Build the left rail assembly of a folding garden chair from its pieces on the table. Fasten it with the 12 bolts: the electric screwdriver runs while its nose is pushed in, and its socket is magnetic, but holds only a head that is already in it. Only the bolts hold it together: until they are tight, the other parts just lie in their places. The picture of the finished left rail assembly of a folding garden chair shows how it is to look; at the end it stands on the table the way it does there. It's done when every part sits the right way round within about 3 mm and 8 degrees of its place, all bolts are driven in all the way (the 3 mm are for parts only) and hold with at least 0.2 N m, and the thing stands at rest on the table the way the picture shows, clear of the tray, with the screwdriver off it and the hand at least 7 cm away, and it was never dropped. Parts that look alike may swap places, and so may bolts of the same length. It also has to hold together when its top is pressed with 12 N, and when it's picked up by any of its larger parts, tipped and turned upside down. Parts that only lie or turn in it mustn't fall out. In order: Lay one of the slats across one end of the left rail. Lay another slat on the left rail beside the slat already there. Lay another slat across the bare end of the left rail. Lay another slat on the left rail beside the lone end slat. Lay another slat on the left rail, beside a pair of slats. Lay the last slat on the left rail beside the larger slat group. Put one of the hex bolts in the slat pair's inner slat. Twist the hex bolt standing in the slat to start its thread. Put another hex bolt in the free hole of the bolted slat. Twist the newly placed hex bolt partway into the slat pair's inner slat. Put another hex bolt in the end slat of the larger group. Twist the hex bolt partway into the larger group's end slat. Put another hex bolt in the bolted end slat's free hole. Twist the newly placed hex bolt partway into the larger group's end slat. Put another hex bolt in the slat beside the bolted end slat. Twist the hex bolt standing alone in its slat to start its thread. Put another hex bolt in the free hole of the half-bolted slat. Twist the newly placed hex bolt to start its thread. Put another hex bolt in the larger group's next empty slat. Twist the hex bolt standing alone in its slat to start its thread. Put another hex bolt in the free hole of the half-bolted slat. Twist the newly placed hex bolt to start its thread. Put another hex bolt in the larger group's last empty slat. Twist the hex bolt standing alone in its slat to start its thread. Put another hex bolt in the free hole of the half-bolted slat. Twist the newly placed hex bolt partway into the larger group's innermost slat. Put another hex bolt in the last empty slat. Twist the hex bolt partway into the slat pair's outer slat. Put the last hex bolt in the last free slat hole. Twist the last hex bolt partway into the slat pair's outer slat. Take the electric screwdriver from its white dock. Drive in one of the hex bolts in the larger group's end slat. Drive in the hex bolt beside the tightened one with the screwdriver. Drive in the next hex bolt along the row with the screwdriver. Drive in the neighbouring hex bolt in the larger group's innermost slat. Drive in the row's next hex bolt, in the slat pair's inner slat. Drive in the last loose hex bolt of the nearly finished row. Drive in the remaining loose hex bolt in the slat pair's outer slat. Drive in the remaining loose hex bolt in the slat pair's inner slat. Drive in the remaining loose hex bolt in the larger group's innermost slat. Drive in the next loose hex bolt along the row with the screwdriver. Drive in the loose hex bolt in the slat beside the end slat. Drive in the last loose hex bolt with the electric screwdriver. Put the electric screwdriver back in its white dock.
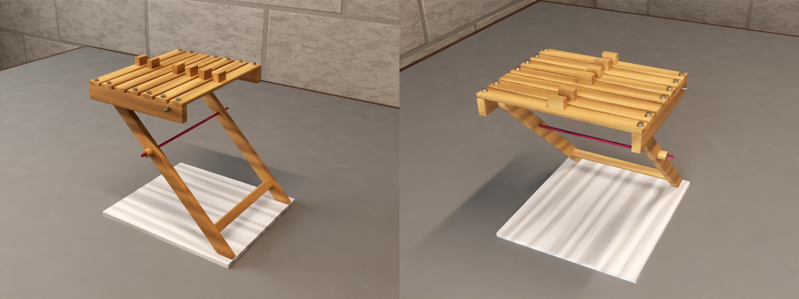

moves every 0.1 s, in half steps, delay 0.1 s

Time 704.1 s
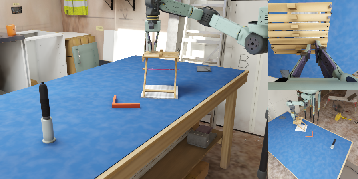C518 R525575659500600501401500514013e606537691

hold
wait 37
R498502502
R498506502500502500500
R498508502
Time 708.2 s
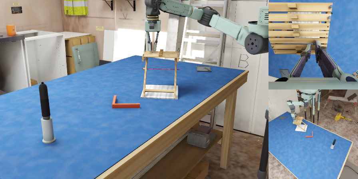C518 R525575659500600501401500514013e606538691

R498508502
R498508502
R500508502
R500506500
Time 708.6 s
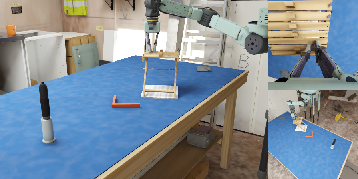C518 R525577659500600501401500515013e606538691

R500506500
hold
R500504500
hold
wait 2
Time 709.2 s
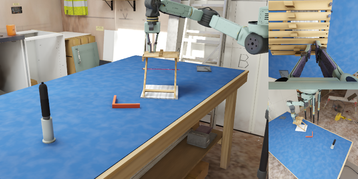C518 R525577659500600500401500515013e606538692

hold
Re502490498
hold
hold
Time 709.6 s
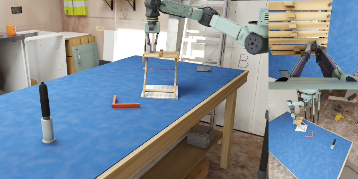C518 R525577659500600500401500515012e606538691

R500504500500500500488
hold
hold
hold
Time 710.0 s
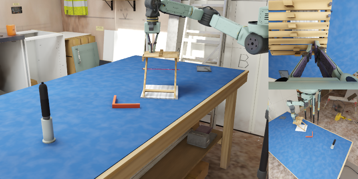C518 R525577659500600500401500515006e607537691

hold
hold
hold
hold
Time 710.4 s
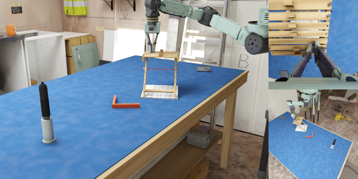C518 R525577659500600500401500515005e607537691

hold
hold
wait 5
R502496500
R502490500
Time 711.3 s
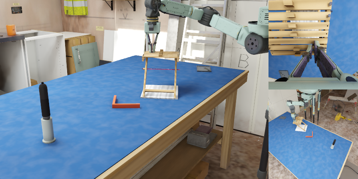C518 R525577659500600500401500515005e607537691

R500486500
R500484498
R500486498
R498486498
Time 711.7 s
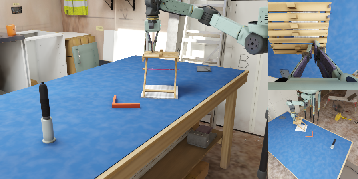C518 R525574659500600500401500515005e606536691

R494482494500494498500
R488480488502488498500
R478486480502480500500
R472494474502472500500
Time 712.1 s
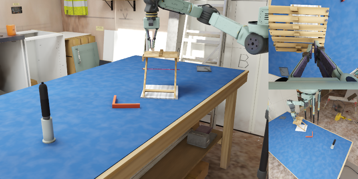C518 R523570657501600501400501507005e603534687

R468500470502468500500
R466500468502468500500
R468502470500470500500
R472502474500472502500
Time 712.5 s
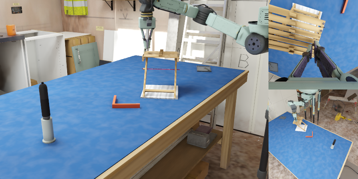C518 R516570650501600502401501484005e596534681

R478504480502478502500
R486506486502488500500
R494506494500494500500
R498504498
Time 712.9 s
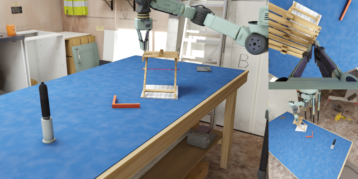C518 R512571647500600503404501473005e593535678

hold
hold
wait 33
R500502500
R500506500498500502500
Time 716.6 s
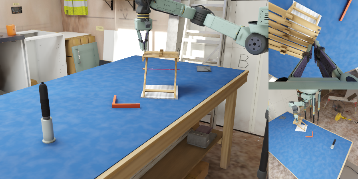C518 R512571647500600503404501473005e593535678

R500508498
R502508498498500502500
R502508498498498502500
R500508500
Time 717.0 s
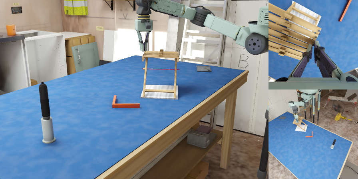C518 R513573647498600501404499472005e594536680

R500506500
R500506500
R500506500
R500506502
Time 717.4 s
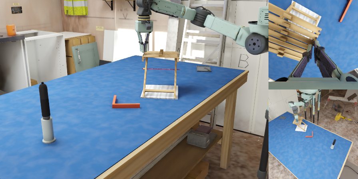C518 R513574647498600501404499472005e594537680

hold
hold
R500506500
hold
R500504500
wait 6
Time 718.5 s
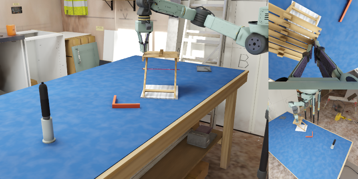C518 R513574647498600501404498472005e594537680

Re506488500
hold
hold
R500504500500500500500
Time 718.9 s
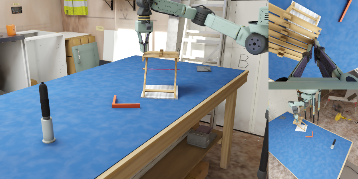C518 R513574647498600501404498472005e594535680

R500502500
R500500500
R500498500
hold
R500500500
R500502500
R502504500
hold
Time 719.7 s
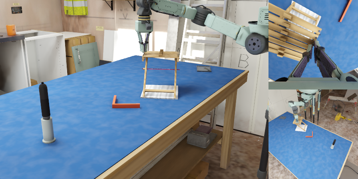C518 R513574647498600501404498472005e594535680

R502504498
R500502498
R498502498
hold
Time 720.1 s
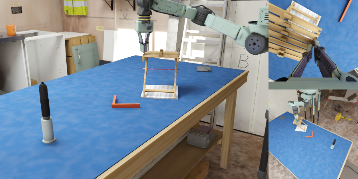C518 R513574647498600501404498472005e594535680

R498502502
hold
R502502502
hold
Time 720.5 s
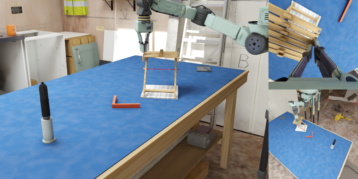C518 R513574647498600501404498472005e594535680

R502502498
hold
R498502496
R498502498
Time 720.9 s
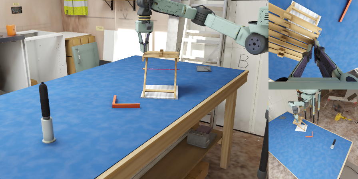C518 R513574647498600501404498472005e594535680

R498502500
R498502502
R500502502
hold
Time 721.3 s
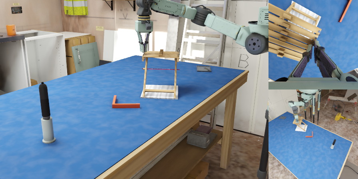C518 R512574647498600501404498472005e594535680

hold
hold
hold
hold
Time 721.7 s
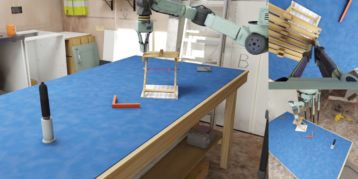C518 R513574647498600501404498472005e594535680

hold
hold
hold
hold
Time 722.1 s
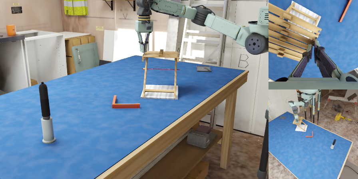C518 R513574647498600501404498472005e594535680

hold
R500500500
R502496502
R500492502
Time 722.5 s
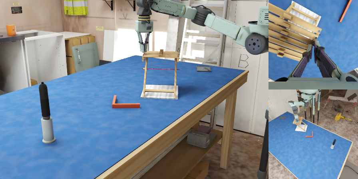C518 R513574647498600501404498472005e595535680

R500490502
R498492500502500498500
R498494500
R498494500502500498500
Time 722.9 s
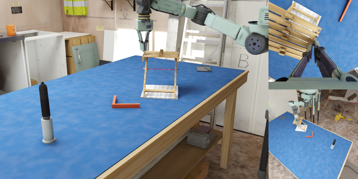C518 R512572647499600502404500472005e594534679

R498496502
R498498502
hold
hold
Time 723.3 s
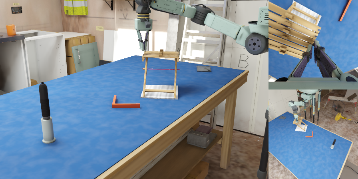C518 R512571647499600502404500472005e593534679

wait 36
R500502500500502498500
R502506498
R502510496498502498500
R502510498
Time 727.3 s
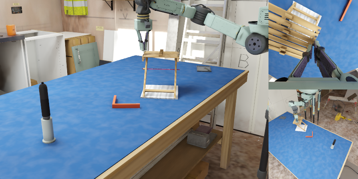C518 R512573647501600502404501473005e593534678

R500508500
R500506500
R500504500
R500504500
